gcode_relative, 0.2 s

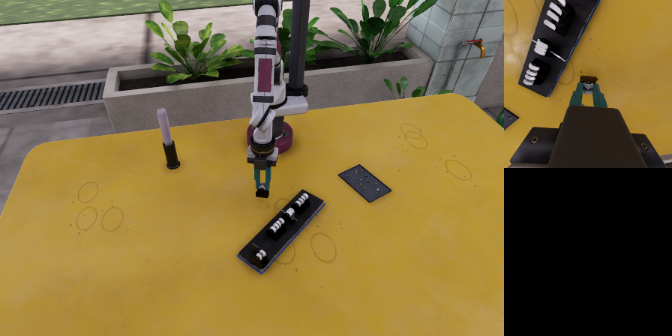R 302 -87 82, 0 0 -100, -39 -92 0, 18. Camera 1053 -237 860, -73 11 -68, 18 98 -2

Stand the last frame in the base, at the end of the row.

G91 G1 X9.1 Y24.4 Z31.0 A0.1 B0.3 C-5.1 S0.0
